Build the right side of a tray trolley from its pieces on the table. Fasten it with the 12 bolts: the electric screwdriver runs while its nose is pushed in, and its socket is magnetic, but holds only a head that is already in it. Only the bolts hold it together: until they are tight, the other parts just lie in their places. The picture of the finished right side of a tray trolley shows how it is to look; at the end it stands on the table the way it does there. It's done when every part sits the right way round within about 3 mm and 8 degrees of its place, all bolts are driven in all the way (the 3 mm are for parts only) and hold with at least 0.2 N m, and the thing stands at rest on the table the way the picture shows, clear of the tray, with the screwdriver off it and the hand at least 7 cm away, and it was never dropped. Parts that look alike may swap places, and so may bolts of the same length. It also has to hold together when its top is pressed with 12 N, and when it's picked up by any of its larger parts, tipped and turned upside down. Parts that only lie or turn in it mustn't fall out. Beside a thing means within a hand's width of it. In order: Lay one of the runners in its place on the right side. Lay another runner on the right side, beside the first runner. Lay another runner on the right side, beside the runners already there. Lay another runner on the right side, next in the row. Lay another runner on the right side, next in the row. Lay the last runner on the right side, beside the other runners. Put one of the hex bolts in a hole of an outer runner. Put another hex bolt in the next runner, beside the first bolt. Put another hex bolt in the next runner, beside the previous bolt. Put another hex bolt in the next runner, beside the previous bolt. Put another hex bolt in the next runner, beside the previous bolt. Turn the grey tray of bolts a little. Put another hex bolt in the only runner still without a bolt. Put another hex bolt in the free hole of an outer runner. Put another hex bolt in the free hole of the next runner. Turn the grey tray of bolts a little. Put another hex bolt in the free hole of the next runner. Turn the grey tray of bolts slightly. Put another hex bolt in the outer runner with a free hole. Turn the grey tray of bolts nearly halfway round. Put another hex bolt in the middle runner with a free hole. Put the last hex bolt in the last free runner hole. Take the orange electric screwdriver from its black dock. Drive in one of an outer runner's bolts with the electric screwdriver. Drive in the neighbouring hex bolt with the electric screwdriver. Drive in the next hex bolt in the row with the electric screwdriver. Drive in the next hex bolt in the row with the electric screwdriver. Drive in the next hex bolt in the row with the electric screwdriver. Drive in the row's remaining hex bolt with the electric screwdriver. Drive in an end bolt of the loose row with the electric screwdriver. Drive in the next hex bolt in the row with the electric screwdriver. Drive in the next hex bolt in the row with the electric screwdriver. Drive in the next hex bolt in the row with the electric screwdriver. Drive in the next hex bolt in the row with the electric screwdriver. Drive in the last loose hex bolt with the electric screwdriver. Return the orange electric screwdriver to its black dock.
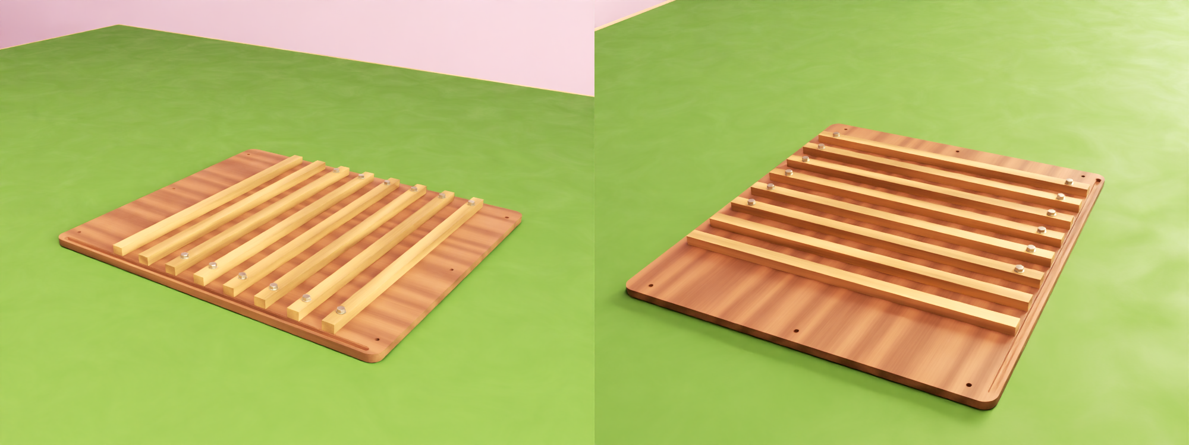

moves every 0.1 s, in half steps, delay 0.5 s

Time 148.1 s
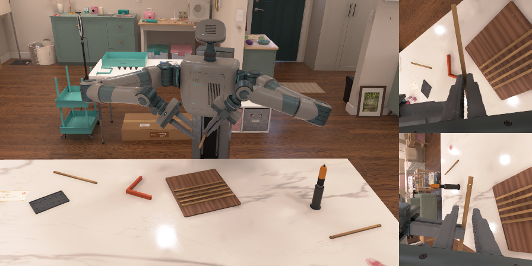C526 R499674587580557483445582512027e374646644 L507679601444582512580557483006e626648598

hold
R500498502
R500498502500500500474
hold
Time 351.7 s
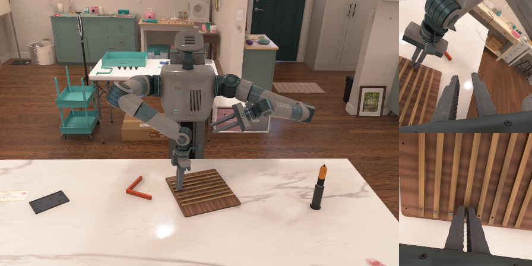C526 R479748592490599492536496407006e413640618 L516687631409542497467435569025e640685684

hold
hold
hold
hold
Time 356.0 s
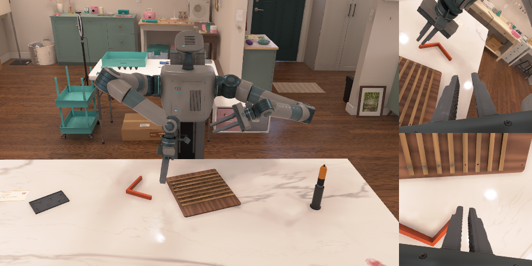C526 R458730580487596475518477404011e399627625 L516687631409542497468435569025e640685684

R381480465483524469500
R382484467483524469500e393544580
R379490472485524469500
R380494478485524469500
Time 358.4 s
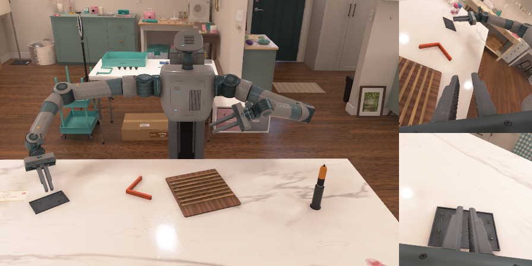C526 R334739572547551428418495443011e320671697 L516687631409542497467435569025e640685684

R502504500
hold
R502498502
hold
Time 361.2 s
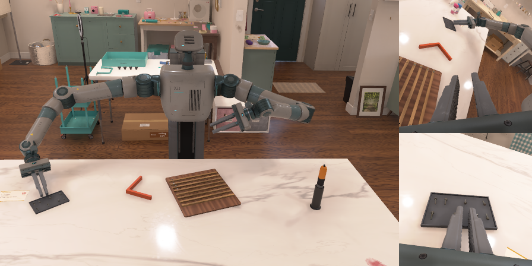C526 R328746573549547426417500445011e321675694 L516687631409542497467435569025e640685684

hold
R504498499
R510498490
R519498477e506498474
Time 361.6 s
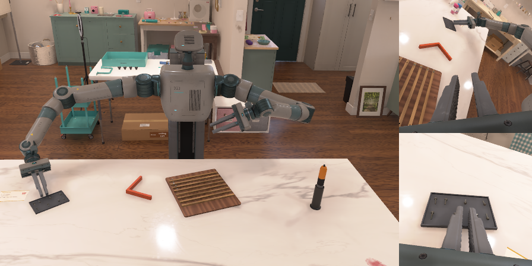C526 R328746573549547426417500445011e321675694 L516687631409542497467435569025e640685684

R528500463500502500500
R533500456
R533502458
R525502466
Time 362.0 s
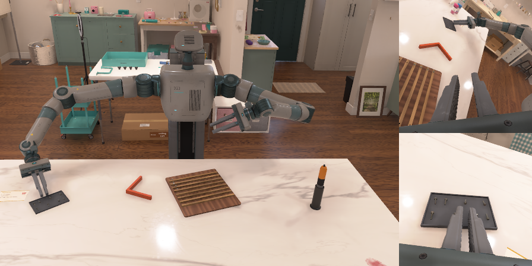C526 R328746573549547426417500445011e321675694 L516687631409542497467435569025e640685684

R516508480
R508510490500502500500
R503510497
R502506500
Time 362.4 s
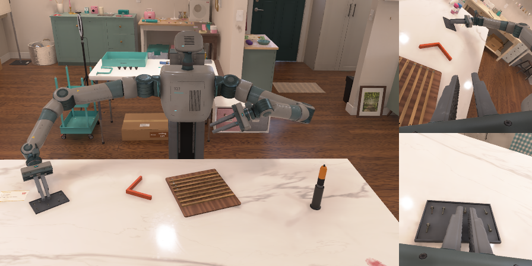C526 R333747566549547426416500445011e322675689 L516687631409542497467435569025e640686684

hold
hold
R502498502
R502498502500500500489
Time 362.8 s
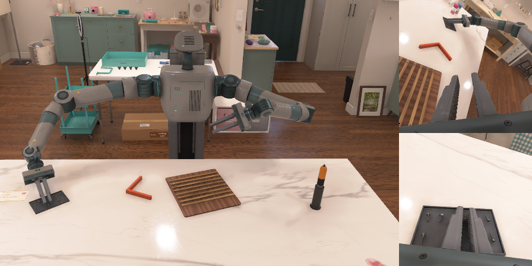C526 R336749562548547426416500446011e324677685 L516687631409542497467435569025e640685684

hold
hold
hold
hold
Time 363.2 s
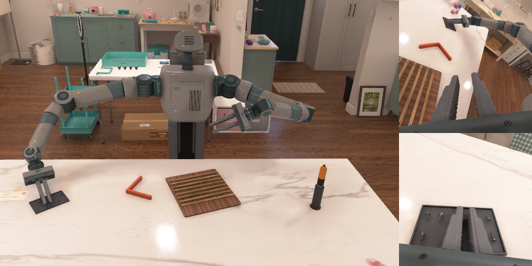C526 R336750562548547426416500446011e324677684 L516687631409542497467435569025e640685684

hold
hold
hold
hold
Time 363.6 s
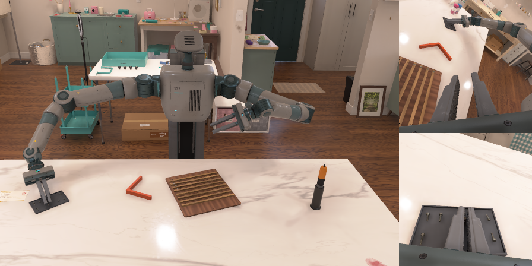C526 R336750562548547426416500446006e324677684 L516687631409542497467435569025e640685684

hold
hold
hold
hold
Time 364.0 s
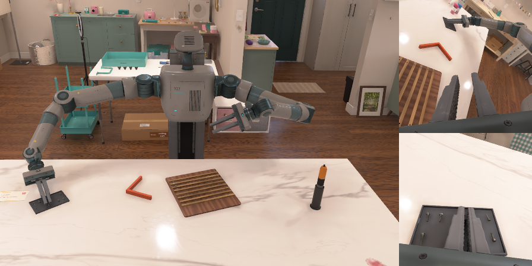C526 R336749562548546426416500446006e324677684 L516687631409542497467435569025e640685684

hold
hold
hold
hold
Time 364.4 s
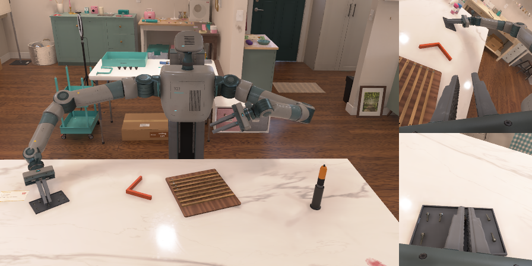C526 R336750562548546426416500446006e324677684 L516687631409542497467435569025e640685684

hold
hold
hold
hold
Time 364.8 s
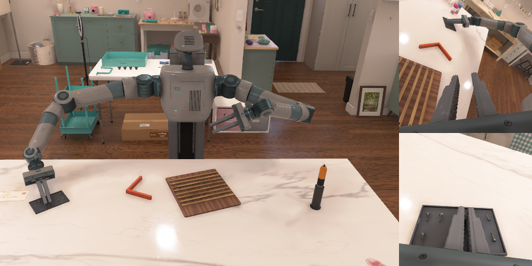C526 R336750562548546426416500446006e324677684 L516687631409542497467435569025e640685684

hold
hold
hold
hold
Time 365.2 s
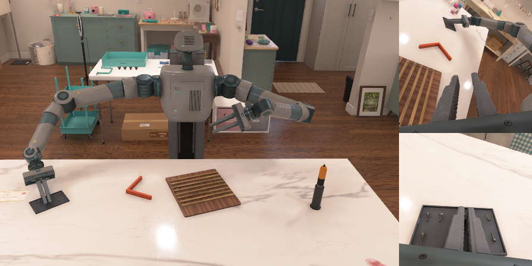C526 R336750562548546426416500446006e324677684 L516687631409542497467435569025e640685684

hold
hold
hold
hold
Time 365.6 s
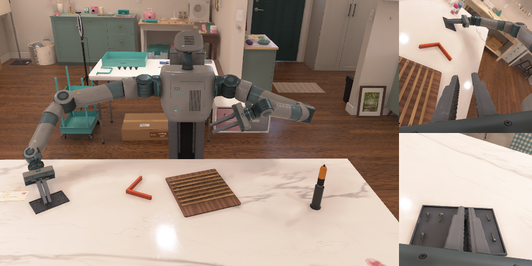C526 R336750562548546426416500446006e324677684 L516687631409542497467435569025e640685684

hold
hold
hold
hold
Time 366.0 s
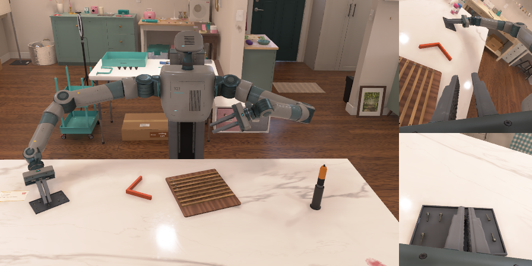C526 R336750562548546426416500446006e324677684 L516687631409542497467435569025e640685684

hold
hold
hold
R500494502
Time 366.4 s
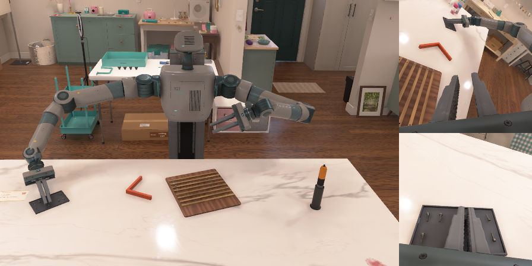C526 R336750562548546426416500446006e324677684 L516687631409542497467435569025e640685684

R502488500500500502500
R510478498501498504500
R523472493500496508500
R544468488501494514500
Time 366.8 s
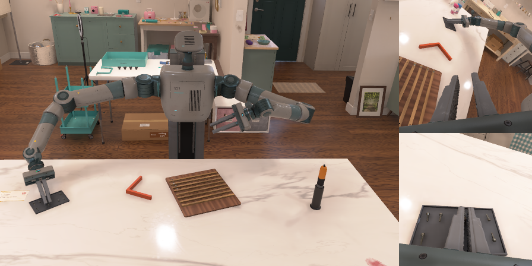C526 R336750562548546426416500446006e324677684 L516687631409542497467435569025e640685684

R568470483504490518500
R591476475506488525500
R610480471507484529500
R622484470508482533500
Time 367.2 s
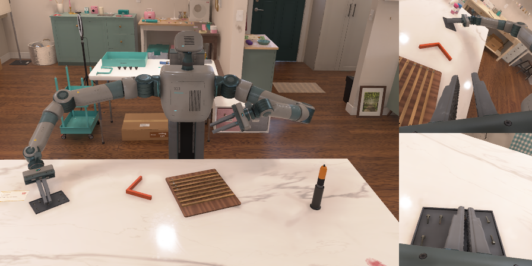C526 R337748562548548426416499445006e324676685 L516687631409542497467435569025e640685684

R628486475510480535500
R629486481510478535500e540436423
R624486484510476535500e546442422
R623488490510476535500e550452423
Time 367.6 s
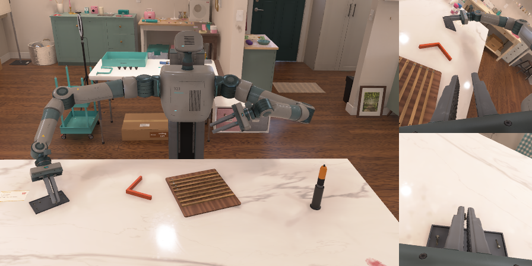C526 R350744558546555430421490440006e324672683 L516687631409542497467435569025e640685684

R624486494509474533500e552460423
R625488500511474532500e553476426 Le500500498
R622490505511474532500e555492428
R624496513513472532500e560500429
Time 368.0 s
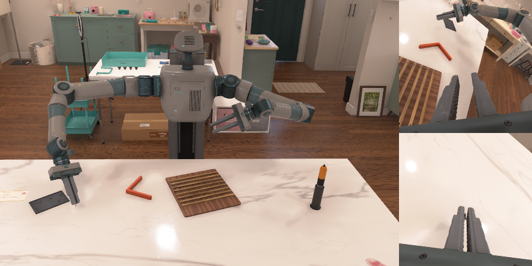C526 R373741553541568439432478430006e330661672 L516687631409542497467435569025e640685684

R625492517513472530500
R628492522513470528500
R628492530514468527500
R627494537516468525500
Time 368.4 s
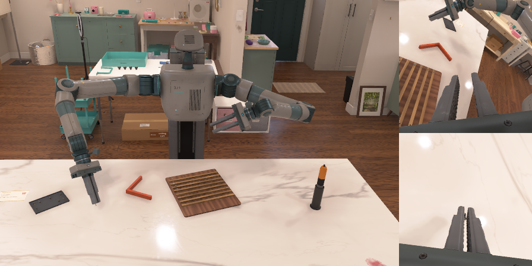C526 R396739552534580450450471418006e338653659 L516687631409542497467435569025e640684684

R622496542516468525500e602466427
R619498547516468523500
R618496549517468523500
R617498553519468520500
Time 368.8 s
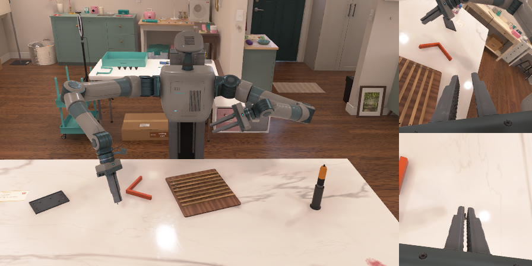C526 R419739555526589463472470409006e350650646 L516687631409542497467435569025e640685684

R618498557519468518500e616486449
R615498564519468518500
R610498569518468516500
R598500568518470514500
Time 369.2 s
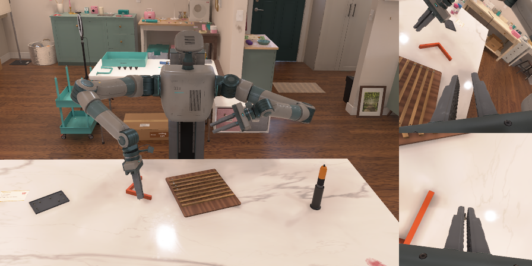C526 R441738562518596476496477403006e368644633 L516687631409542497467435569025e640685684

R586506562517474512500
R567514550514480509500
R550520538510484506500
R530522524505490503500
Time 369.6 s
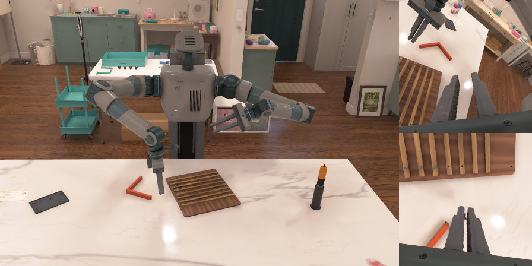C526 R463738573509599490518489402006e388641624 L516687631409542497467435569025e640685684

R513522513
R503518505
R498514502
hold
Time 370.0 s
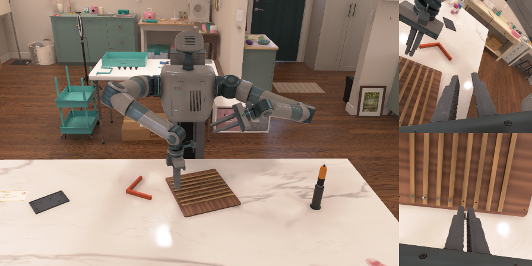C526 R478740584502600501533501406006e405641619 L516687631409542497467435569025e640685684

R498502502
hold
hold
hold
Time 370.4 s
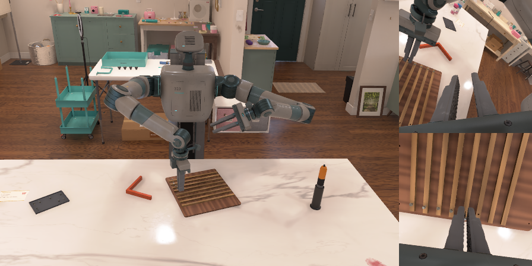C526 R481744586501600503536503407006e409644618 L516687631409542497467435569025e640685684

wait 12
R498500500
R496504501
R498504500
R498504500
hold
R498504502
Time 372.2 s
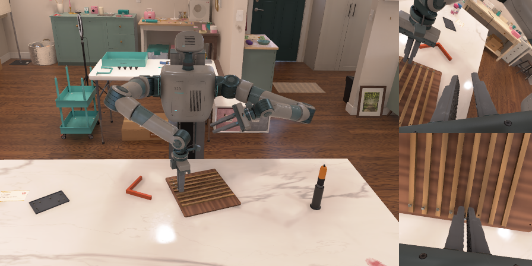C526 R481745586501600503536502407006e409645618 L516687631409542497467435569025e640685684

hold
R498504502e510502498
R498502500
R498502500
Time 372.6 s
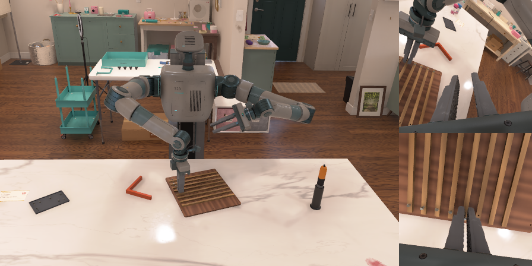C526 R481746585501600503536502407006e409645618 L516687631409542497467435569025e640685684

R498504500496500509500
R498506500491500523500
R500504502485500532500
R500504502483500535500
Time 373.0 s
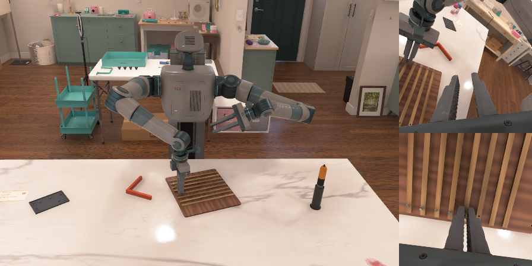C526 R481747586501600503536502407006e410646618 L516687631409542497467435569025e640685684

R500502502486500528500
R500500502488500521500
R500496502492500512500
hold
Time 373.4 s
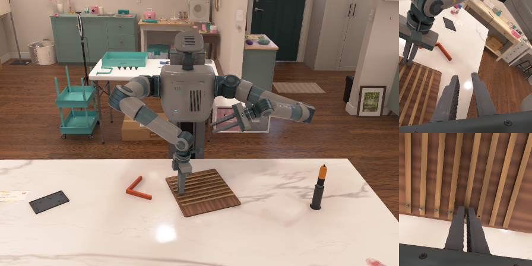C526 R481748586492600500536503407006e414644617 L516687631409542497467435569025e640685684

hold
hold
hold
hold
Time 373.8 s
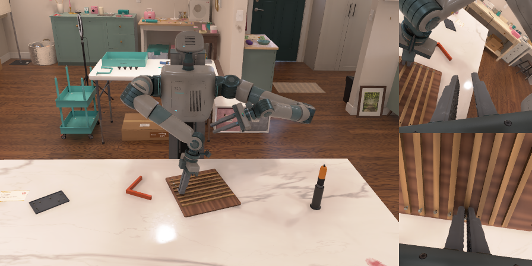C526 R481748586475596491535501407006e428641618 L516687631409542497468435569025e640685684

hold
hold
hold
hold
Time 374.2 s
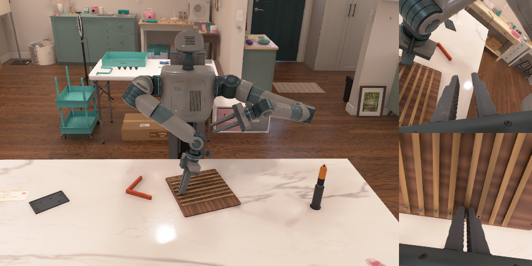C526 R482748586474596490536500407006e430640618 L516687631409542497467435569025e640685684

hold
hold
hold
hold
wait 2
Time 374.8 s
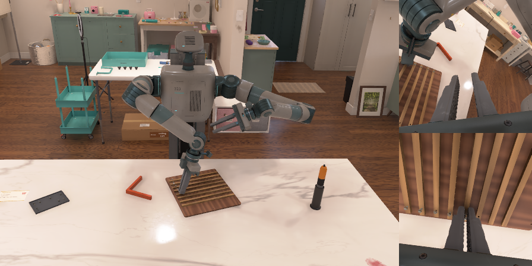C526 R482748586474596490536500407006e430640618 L516687631409542497467435569025e640685684

hold
hold
hold
hold
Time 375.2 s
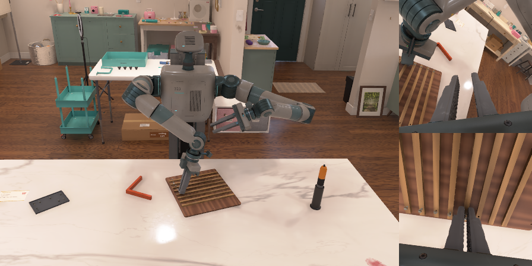C526 R482748586474596490536500407006e430640618 L516687631409542497467435569025e640685684

hold
hold
hold
hold
hold
